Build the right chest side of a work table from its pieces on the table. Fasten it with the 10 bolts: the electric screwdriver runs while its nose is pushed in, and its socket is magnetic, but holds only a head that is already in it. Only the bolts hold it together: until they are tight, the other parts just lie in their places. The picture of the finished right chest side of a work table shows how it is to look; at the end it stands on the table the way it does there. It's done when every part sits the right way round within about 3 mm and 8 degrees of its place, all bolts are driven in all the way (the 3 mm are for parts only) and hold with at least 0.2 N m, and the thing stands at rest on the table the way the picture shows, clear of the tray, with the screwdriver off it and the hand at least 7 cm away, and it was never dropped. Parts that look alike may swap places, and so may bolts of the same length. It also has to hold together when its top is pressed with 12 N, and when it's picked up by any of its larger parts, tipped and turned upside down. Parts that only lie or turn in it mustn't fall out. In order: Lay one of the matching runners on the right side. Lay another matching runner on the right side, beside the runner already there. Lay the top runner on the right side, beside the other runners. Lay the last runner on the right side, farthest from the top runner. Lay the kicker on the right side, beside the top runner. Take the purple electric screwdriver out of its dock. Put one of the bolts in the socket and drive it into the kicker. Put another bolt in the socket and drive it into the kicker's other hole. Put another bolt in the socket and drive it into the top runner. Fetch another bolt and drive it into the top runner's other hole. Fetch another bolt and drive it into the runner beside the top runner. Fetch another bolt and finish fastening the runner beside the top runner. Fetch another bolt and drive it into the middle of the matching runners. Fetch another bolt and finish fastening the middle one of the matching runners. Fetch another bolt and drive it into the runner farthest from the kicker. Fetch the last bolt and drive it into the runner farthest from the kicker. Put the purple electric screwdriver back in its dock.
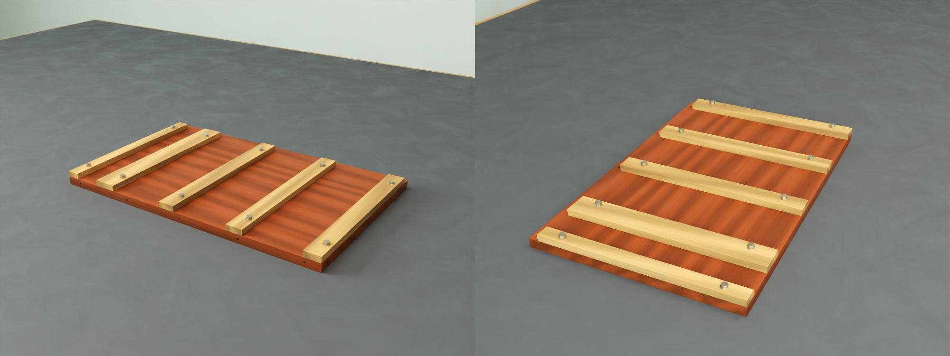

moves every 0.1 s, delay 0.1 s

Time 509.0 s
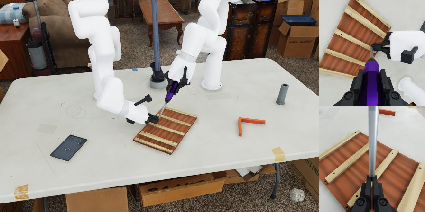C535 R494706510584552516518500402002e426587559 L513666513463593492407463502027e575580612

L500499500494514499500
hold
hold
hold
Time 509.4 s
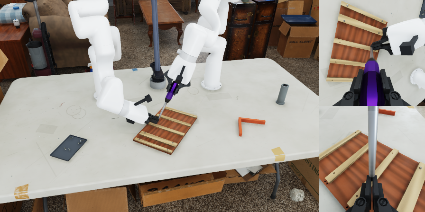C535 R494706510584552516518500402002e425587559 L513666513462592492409464519027e575580612

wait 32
R500500500500500500514
R500500500500500500504
hold
hold
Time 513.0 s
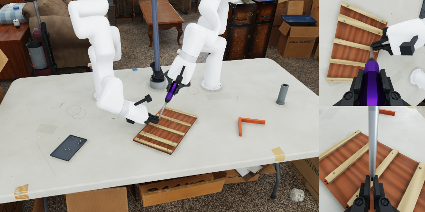C535 R494706510584552516518500402010e425587559 L513666513462592492408464519027e575580612

hold
hold
hold
R497498500 L501497500500500499500
R492495499 L504493499501499499500
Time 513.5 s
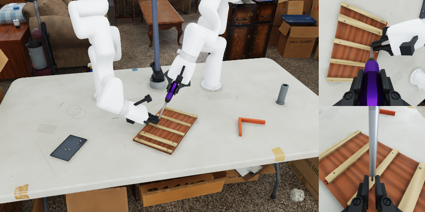C535 R494706510584552516518500402010e426587559 L513666513463592492408465519027e575580612

R482491497504503503500 L507491495502496496500
R472489496510506507500 L512493489504492492500
R461490493518510511500 L513497486506489488500
R453493492525515516500 L515501483506487487500
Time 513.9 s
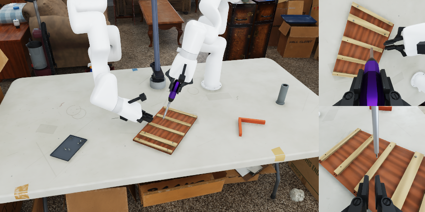C535 R482701509580557516509516402010e422584565 L517663509474596494404475507027e575581609

R447496492528519519500 L513504483505486487500
R448497493527520520500 L511505484504487487500
R448500493527522521500 L508506487503489489500
R450502492526523521500 L506506490501492491500
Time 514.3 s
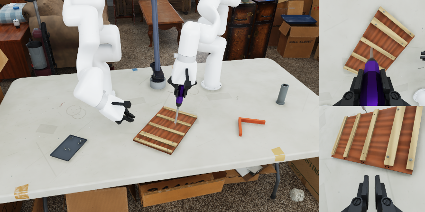C535 R459700506567572520470551419010e419582570 L522665503494600497401493487027e572583599

R450504493524524521500 L504507493501495494500
R447503492523525522500 L500506496501497497500
R449503492521525522500 L500506498
R449505493520527523500 L500505499
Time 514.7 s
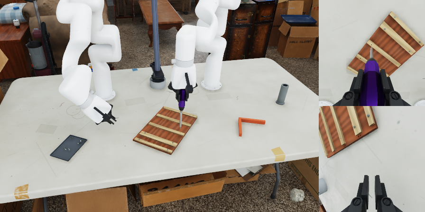C535 R440701503553581524434558452010e417582570 L523668501500600498402499481027e570584596

R448505493519528524500
R448504492517528524500 L500500500500500499500
R447504491515529524500 L500499500
R446505492513530524500
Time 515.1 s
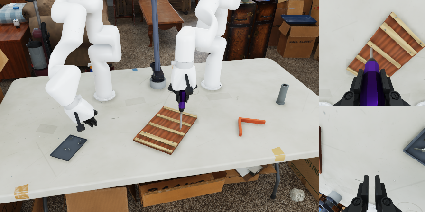C535 R415703500533590529406532507010e415584565 L523669500500600498402500481027e570585595

R453506493510526522500
R461508494508522519500
R475510495505515513500
R485511497502509508500
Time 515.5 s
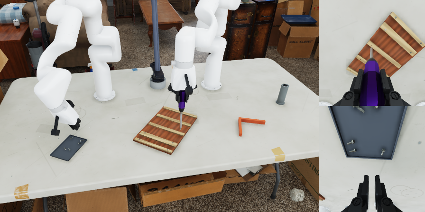C535 R398706498519593532409504541010e415586560 L523669500500600498402500481027e570585595

R495510499501504504500
R499508500501502502500
R500506499
hold
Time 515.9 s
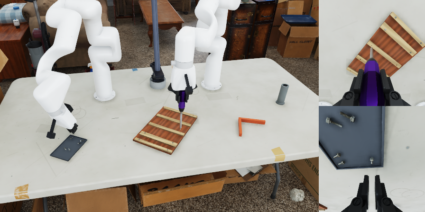C535 R396710498516593532411500545010e415587558 L523669500500600498402500481027e570585595

hold
hold
hold
hold
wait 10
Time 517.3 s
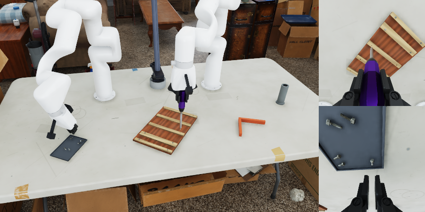C535 R396710497516593532411500545010e415587557 L523669500500600498402500481027e570585595

hold
hold
hold
hold
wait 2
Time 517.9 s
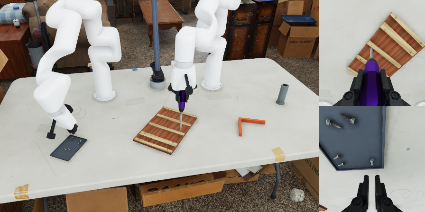C535 R396710497516593532411500545010e415587557 L523669500500600498402500481027e570585595

hold
hold
hold
hold
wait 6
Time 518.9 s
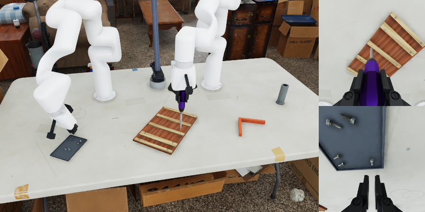C535 R396710497516593532411500545010e415587557 L523669500500600498402500481027e570585595

hold
hold
hold
hold
hold
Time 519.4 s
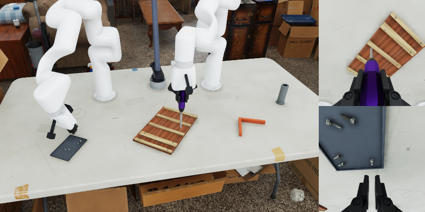C535 R396710497516593532411500545010e415587557 L523669500500600498402500481027e570585595

hold
hold
hold
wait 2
L500500500
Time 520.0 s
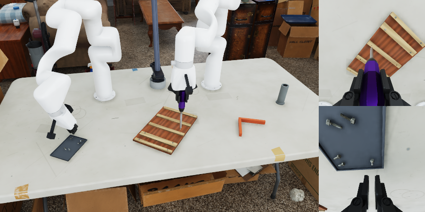C535 R396710497516593532411500545010e415587557 L523669500500600498402500481027e570585595

L500501499
L500503499
L500504499
L500504499
L500504498
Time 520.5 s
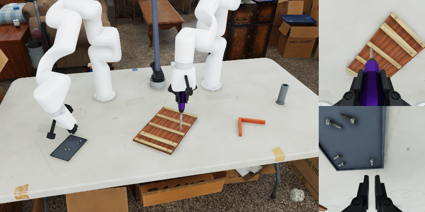C535 R396710497516593532411500545010e415587557 L523670500500600498402500481027e570585595

L500503498
L500502499
L500501500
L500502501
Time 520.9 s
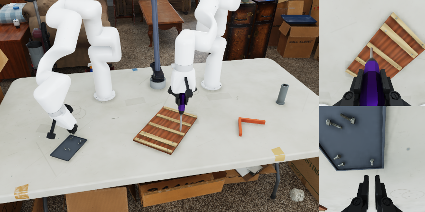C535 R396710497516593532411500545010e415587557 L523672499500600498402500481027e570585594

hold
L500501500
hold
L500501500
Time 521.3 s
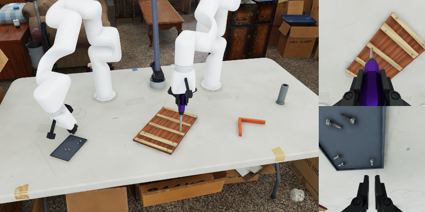C535 R396710497516593532411500545010e415587557 L523673500500600498402500481027e570585594

L500501500
hold
L500501501
L500499500
hold
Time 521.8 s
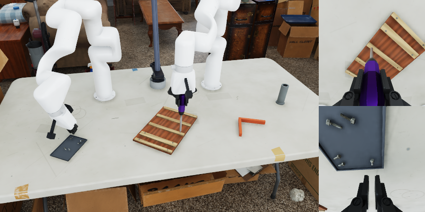C535 R396710497516593532411500545010e415587557 L523673500500600498402500481027e570585594

hold
hold
hold
L500499500
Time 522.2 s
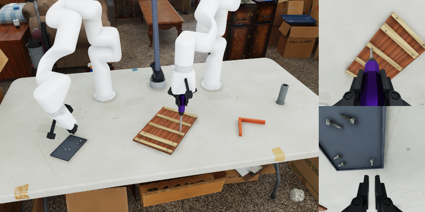C535 R396710497516593532411500545010e415587557 L523673500500600498402500481027e570585593

hold
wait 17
L500500501
hold
L499500501
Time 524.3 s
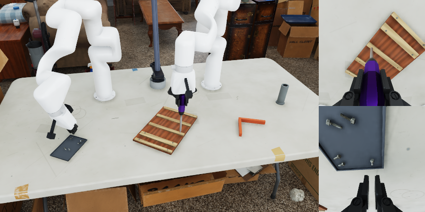C535 R396710497516593532411500545010e415587557 L523674500500600498402500481027e570585594

L499500500
L499501501
L500501501
hold
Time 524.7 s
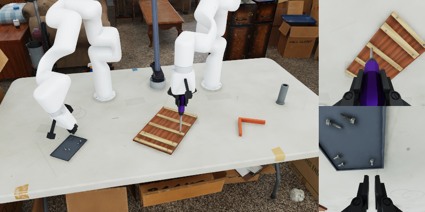C535 R396710497516593532411500545010e415587557 L523674500500600497402500481027e570585594

L500500500
L500501499
hold
hold
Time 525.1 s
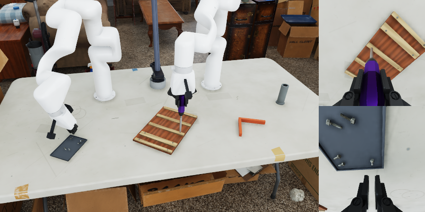C535 R396710497516593532411500545010e415587557 L523675500500600498402500481027e569585593

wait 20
L500501500
L500503500
L500505500
L500505500
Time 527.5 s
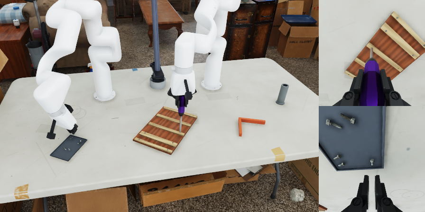C535 R396710497516593532411500545010e415587557 L523675500500600498402500481027e569586593

L500506500
L500506501
hold
L500506501
